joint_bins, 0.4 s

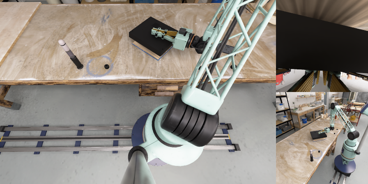R joints 53 52 133 93 85 -5, 630 -243 134, 82 56 -9, -56 83 0, 6. Torso joints 6. Base. Head -26 65. Camera 35 183 653, 38 -19 -91, -44 -90 0

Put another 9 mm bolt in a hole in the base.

128 131 128 128 130 126 5 128 128 128 128 128 128
